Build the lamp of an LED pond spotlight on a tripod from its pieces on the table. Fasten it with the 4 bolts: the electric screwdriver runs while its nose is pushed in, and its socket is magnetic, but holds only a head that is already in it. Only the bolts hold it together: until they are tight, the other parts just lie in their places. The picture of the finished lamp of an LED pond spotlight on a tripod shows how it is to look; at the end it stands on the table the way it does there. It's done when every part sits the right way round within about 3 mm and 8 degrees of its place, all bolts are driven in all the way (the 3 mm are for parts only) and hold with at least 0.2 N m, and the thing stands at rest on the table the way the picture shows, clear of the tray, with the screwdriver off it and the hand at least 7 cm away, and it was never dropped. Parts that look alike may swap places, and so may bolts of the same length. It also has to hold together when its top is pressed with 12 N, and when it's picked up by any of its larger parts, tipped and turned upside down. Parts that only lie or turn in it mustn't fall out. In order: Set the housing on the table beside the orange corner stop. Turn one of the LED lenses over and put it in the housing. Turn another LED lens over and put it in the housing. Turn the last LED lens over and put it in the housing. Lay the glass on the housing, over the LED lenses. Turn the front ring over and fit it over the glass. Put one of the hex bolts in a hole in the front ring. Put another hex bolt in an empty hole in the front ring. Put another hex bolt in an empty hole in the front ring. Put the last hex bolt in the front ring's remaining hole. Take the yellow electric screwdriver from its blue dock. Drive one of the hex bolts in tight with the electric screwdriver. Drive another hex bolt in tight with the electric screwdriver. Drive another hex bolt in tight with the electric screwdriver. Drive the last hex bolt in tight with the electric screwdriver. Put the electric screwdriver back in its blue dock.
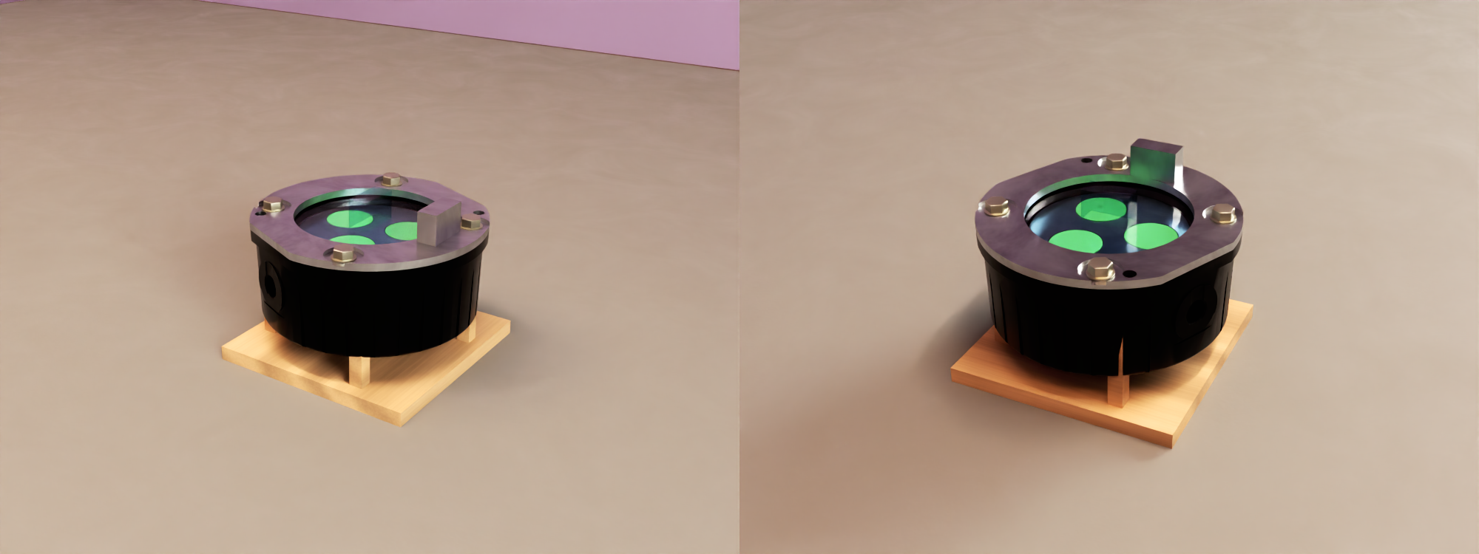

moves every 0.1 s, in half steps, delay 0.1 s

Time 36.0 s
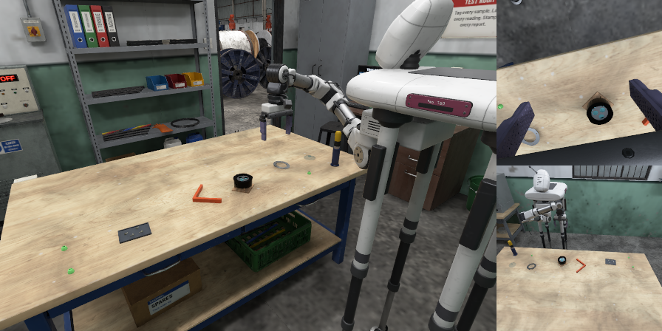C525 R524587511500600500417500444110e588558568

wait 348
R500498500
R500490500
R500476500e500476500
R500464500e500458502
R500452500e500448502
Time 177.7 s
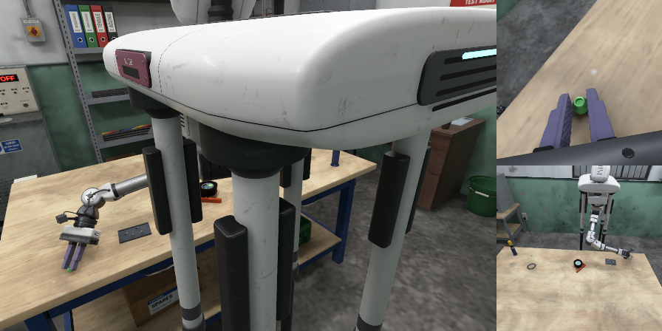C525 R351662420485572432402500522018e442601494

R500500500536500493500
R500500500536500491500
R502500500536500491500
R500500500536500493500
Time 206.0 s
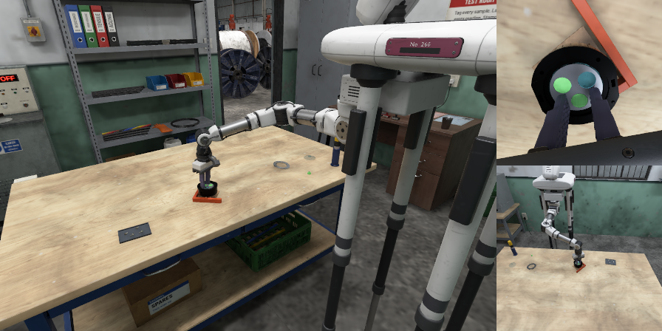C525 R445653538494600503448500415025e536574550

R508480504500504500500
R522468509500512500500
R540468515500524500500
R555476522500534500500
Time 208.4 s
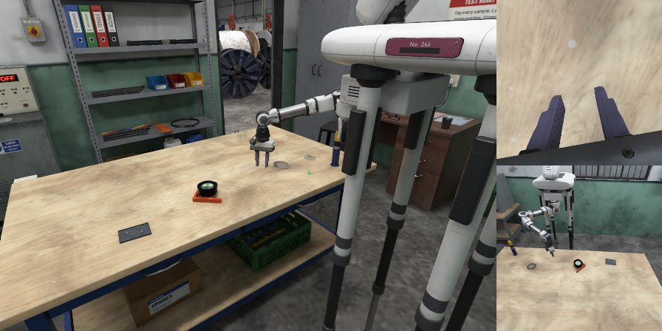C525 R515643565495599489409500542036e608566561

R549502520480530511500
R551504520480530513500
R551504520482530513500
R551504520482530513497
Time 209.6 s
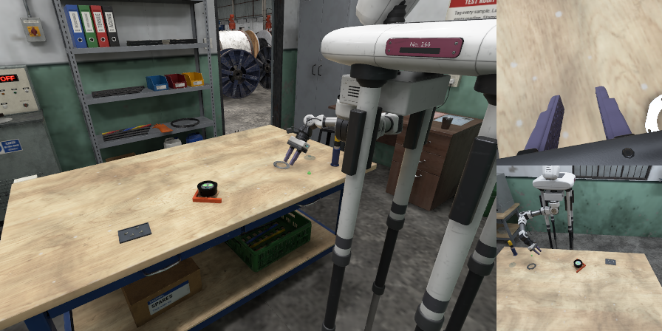C525 R547645577448581474454499589038e647585536

R549510520491532522500
R551510520493530522500
R551510520495530522500
R551512520495530522500
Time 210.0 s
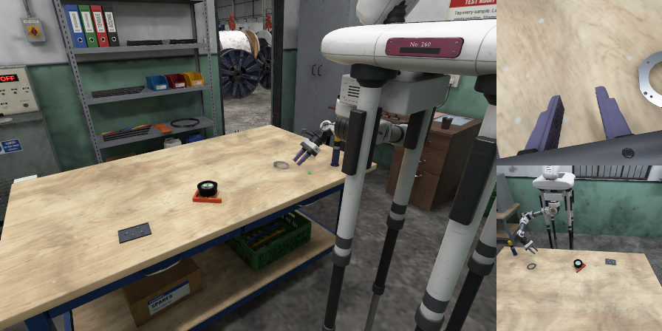C525 R559647582428568485479500598038e657597518

R549516520497530524500
R549520520499530524500
R542526515499526520500
R532530513500520514500
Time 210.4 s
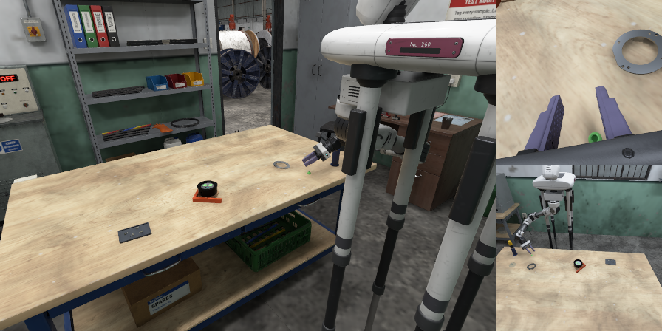C525 R569650585417556499499500600038e660605507

R518526509500512508500
R508518504
R502510500
R500504500500500500500
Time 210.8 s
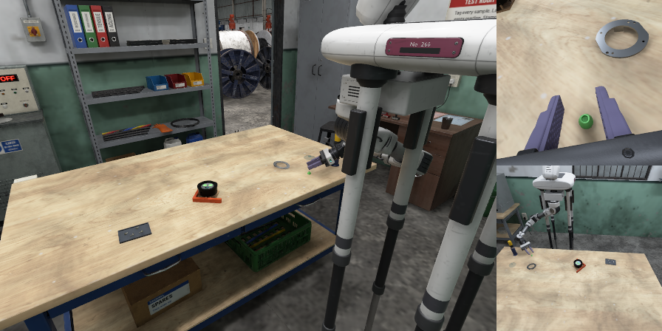C525 R574656587414550508509500600038e659612500

hold
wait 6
R500502500500500500503
R502508498
R504516498500500500497
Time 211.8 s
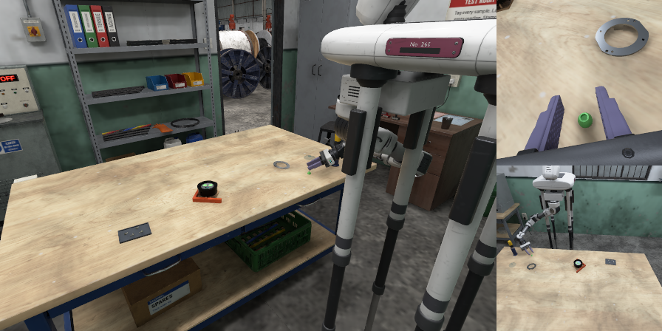C525 R573656587414550508509500600038e658612500

R506526498
R506530498
R504524500500500500497
R502516500500500500497
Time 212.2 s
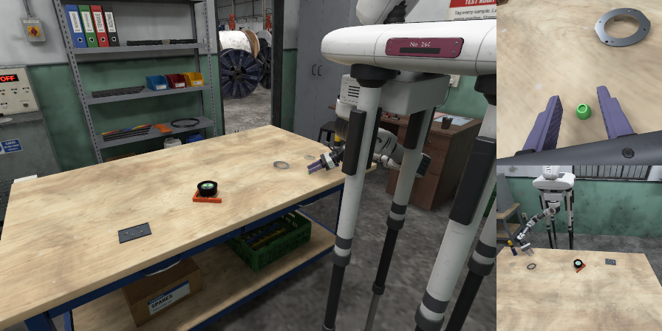C525 R575662587414550508509500600035e657615499

R500512500500500500497
hold
R498502500500500500497
hold
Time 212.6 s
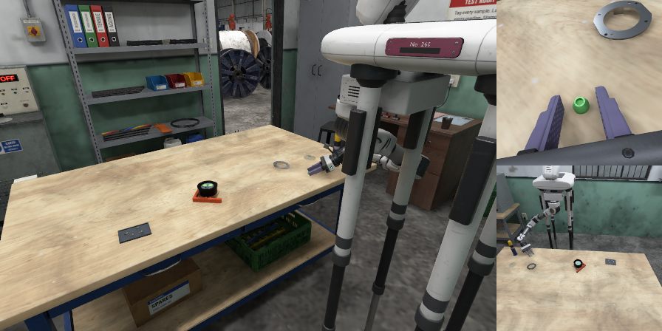C525 R575664587414550508509500600033e657616500

R500500500500500500497
R500500500500500500497
hold
hold
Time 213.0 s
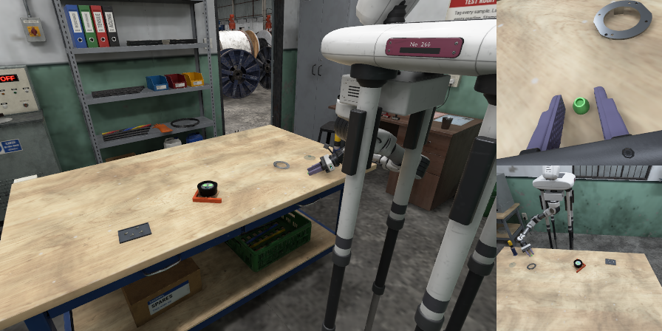C525 R575664587414550508509500600035e657616500

R500500500500500500497
hold
hold
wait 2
R500500500500500500497
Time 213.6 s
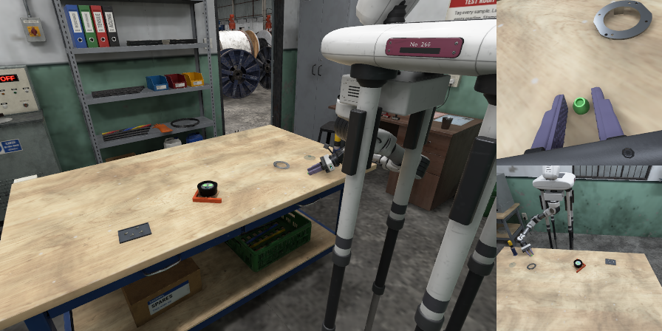C525 R575664587414550508509500600029e657616500

hold
R500500500500500500497
hold
R500500500500500500497
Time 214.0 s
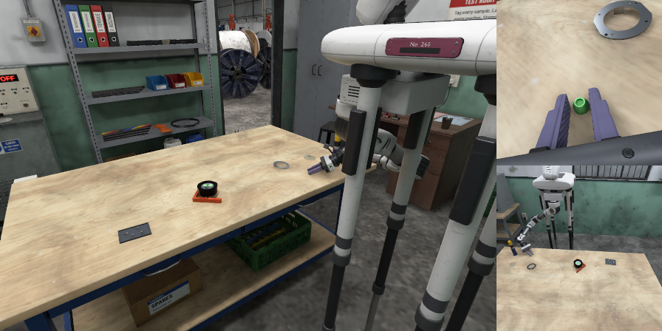C525 R575664587414550508509500600023e657616500

hold
R500500500500500500497
hold
R500500500500500500497
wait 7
R500500500500500498500
R500498500500500494500
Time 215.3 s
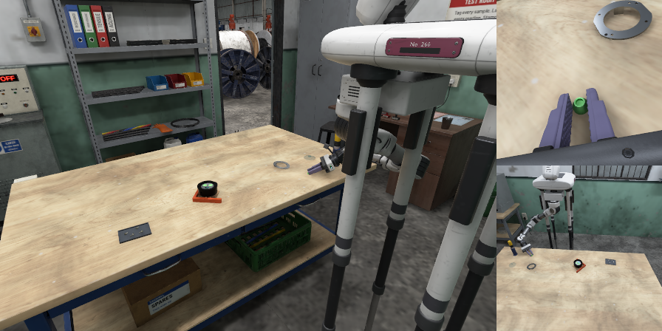C525 R575664587414550508509500600018e657616500

R500494500500500490500
R500492500499500482500
R500490500497500472500
R500492500497500468500
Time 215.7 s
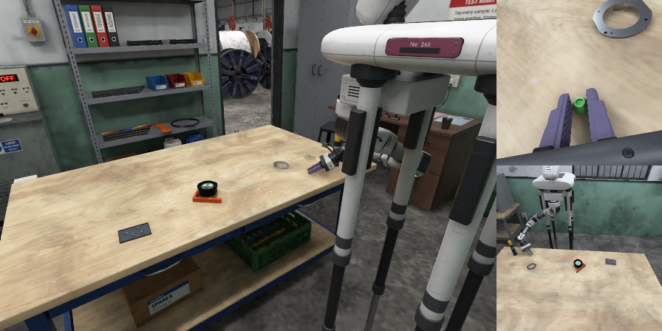C525 R575663587418557508509500600018e659611501

R500496500497500466500
R498500500497500464500
R498500500497500462500e498430554
R500500500497500464500
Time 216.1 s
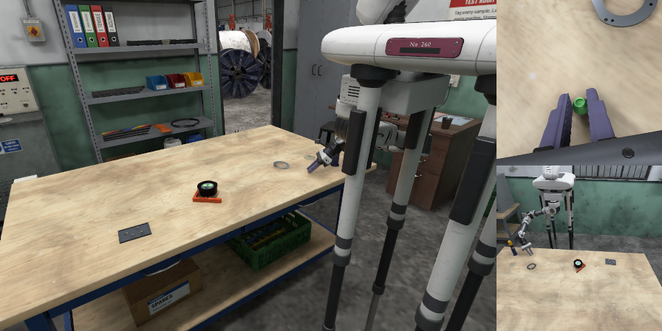C525 R574662587435576506509500600018e662595511

R500500500497500464500
R500500500497500464500
R500500500497500464500
R500502500497500464500
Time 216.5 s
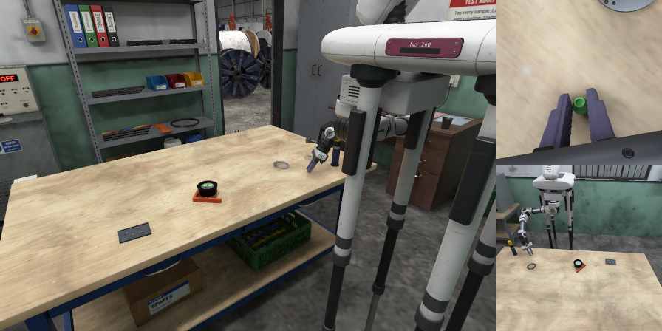C525 R574662587458591504509500600018e659581523

R500502500497500464500
R500502500497500462500
R500502500497500462500
R500500500497500464500
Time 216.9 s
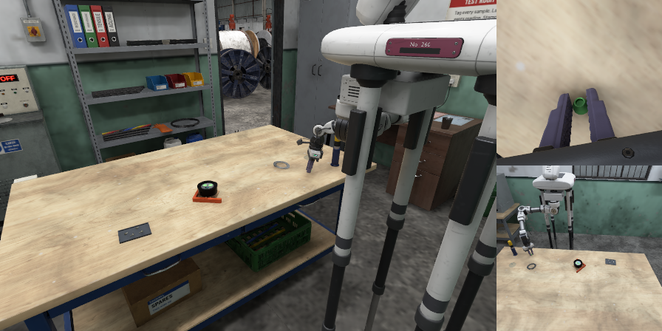C525 R574662587488599502509500600018e648568539

R502502500497500464500
R502502502497500464500
R500502500495500464500
R500502500497500464500
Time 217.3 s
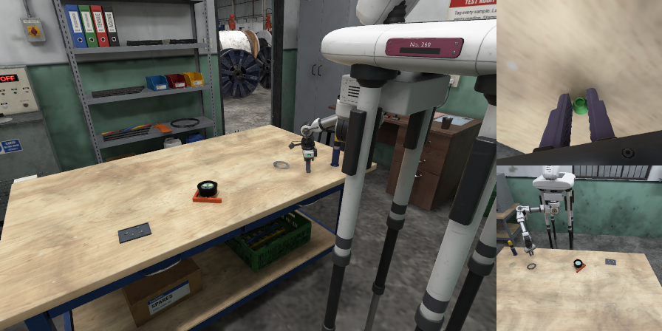C525 R575663587511599499509500600018e638564547

R502502498497500464500
R502504500497500462500
R500504500497500464500
R500504500497498470500
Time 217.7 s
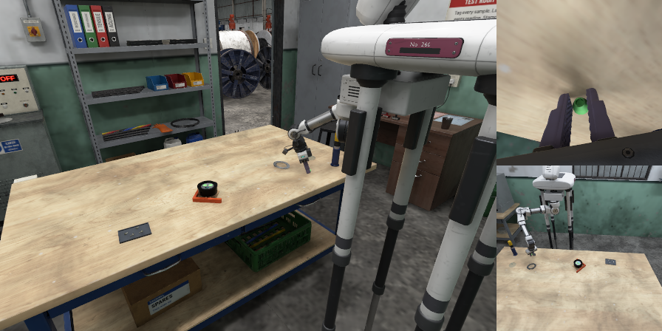C525 R575663587538593497509500600018e623562556

R502504500499500476500
R502504500498500484500
R500504500498500490500
R500502498
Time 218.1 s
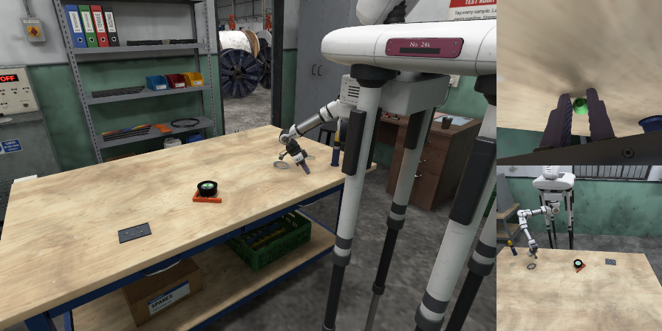C525 R575664587554584495509500600018e612564560

hold
hold
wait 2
R500500500500500500518
hold
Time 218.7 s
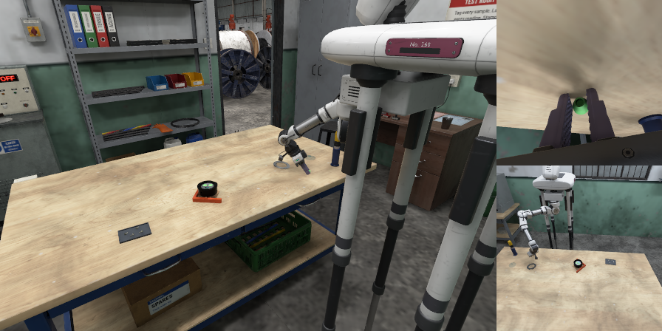C525 R575664587556583495509500600018e611564560

hold
hold
hold
hold
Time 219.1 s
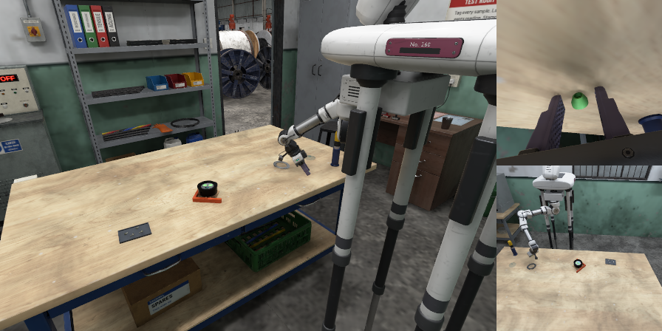C525 R575664587556583495509500600036e611564560

R500500500500500502500
R500496500502500506500
R502492500502500512500
R504488500501500520500
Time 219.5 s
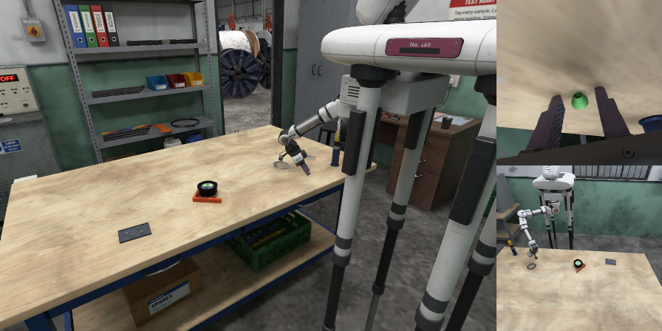C525 R575664587553585496509500600036e614563559

R504486500503500530500
R502488500503500536500
R502490500503500538500
R500494500503500538500
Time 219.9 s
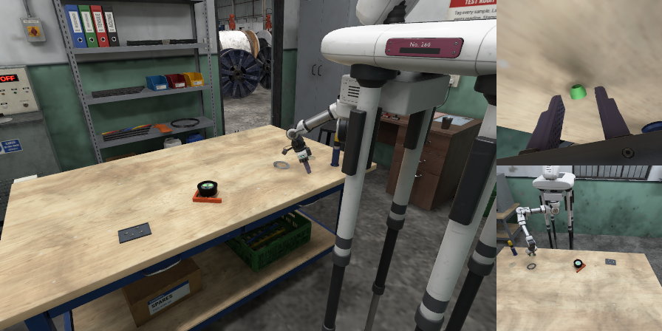C525 R576662587536593497509499600036e624560554

R500496500503500538500
R500496500503500540500
R502496500503500540500
R500496500503500538500
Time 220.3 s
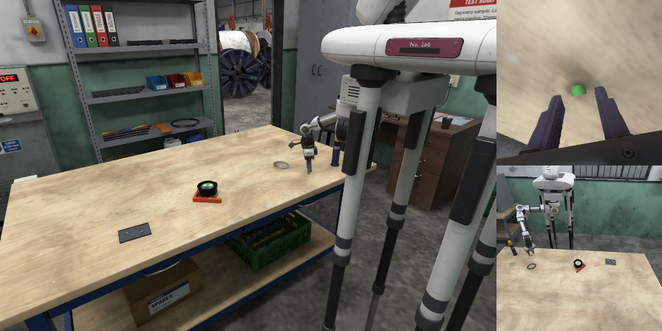C525 R576660587504600500509500600036e644563542

R500498500503500538500
R500498500503500540500e558548438
R500498500503500540504
R502498500503500538500
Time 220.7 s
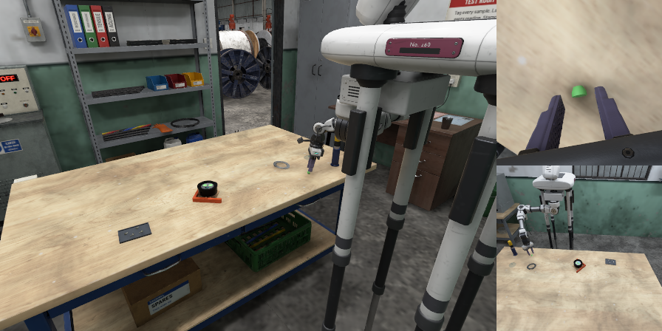C525 R576659587475597502509500600036e656572529

R502498500503500538500
R500498500503500538500
R500498500503500540504
R500498500503500540497
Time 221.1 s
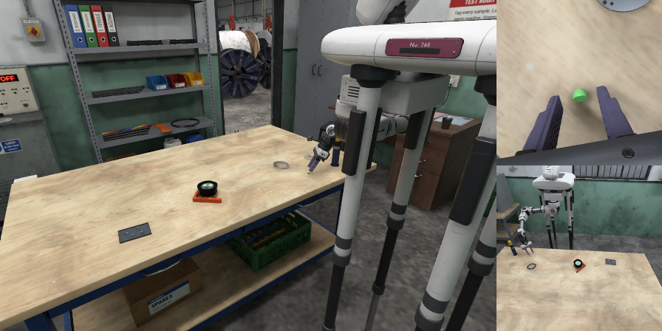C525 R576659587449586505509500600040e662586516

R500498500503500538500
R500498500503500538500
R500498500503500538500
R498498500503500536500
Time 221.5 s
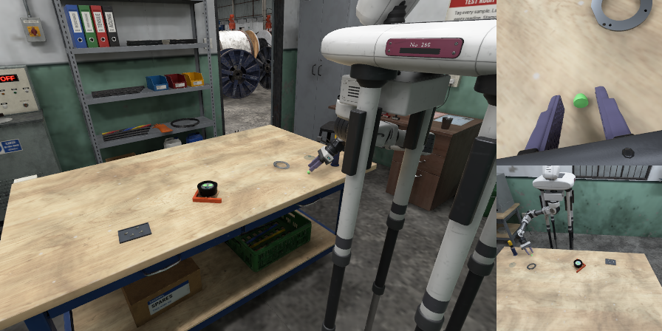C525 R576658587426567506509500600037e662602505

R498498500503500530500
R500500500501500522500
R500500500502500514500
hold
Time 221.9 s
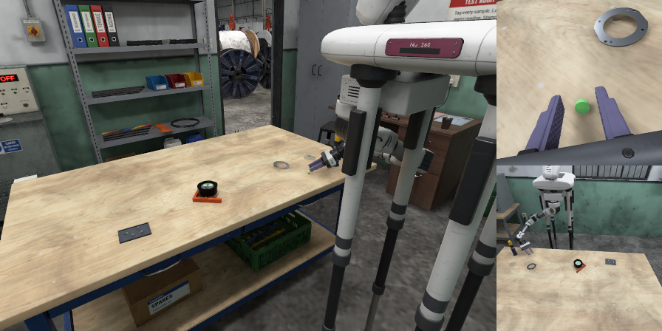C525 R576658587415552507509500600037e659611500

hold
hold
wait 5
R500502500500500500494
R496510500
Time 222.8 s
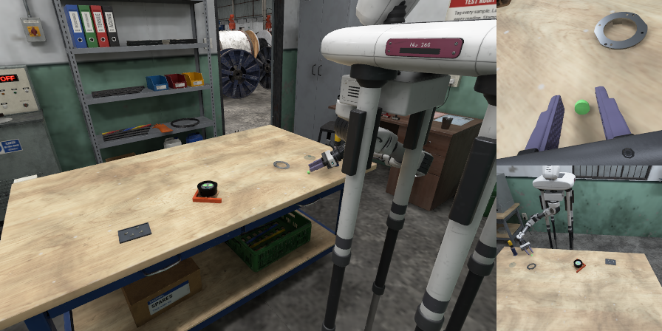C525 R576658587414550508509500600037e659612499

R494518500500502500490
R496520500
R498518500
R498512500
